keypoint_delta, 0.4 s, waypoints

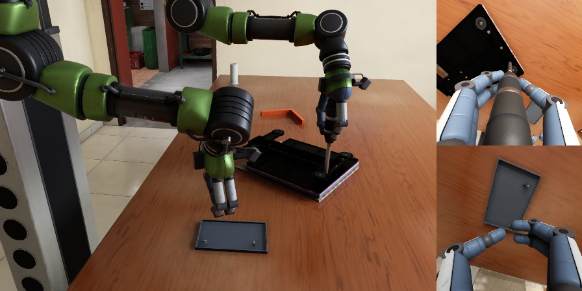R -7 430 616, 0 100 0, 32 0 -95, 10, tips 0 -14 129, 12 13 130, -12 13 131. L 267 347 813, -1 100 1, 15 1 -99, 19, tips 0 21 145, 12 -16 146, -12 -14 145. Base. Camera 511, -1 42 91, 100 2 0

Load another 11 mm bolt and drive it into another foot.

R500500500499499504503499496t500500500i500500500m500500500 L498506503499499510504500481t500468483i500527487m500521490 B500500500
